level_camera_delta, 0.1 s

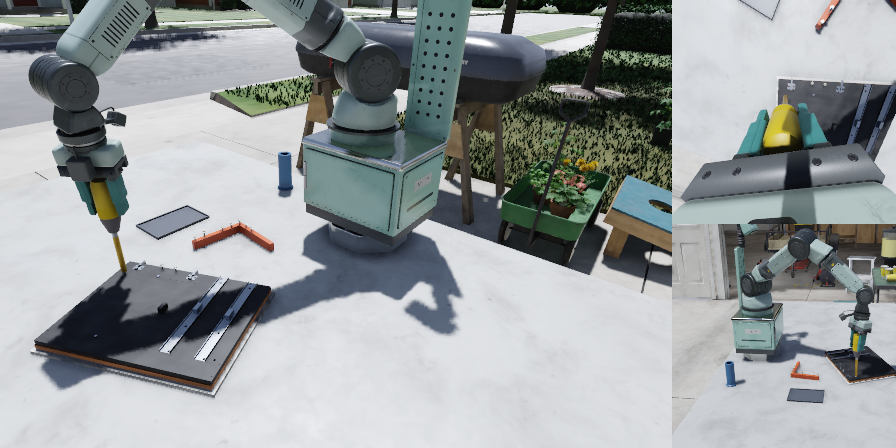R -403 356 690, 1 99 13, 100 -1 0, 40. Camera 527, 1 48 88, 100 -3 0

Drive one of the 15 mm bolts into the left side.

R500503500500500500490
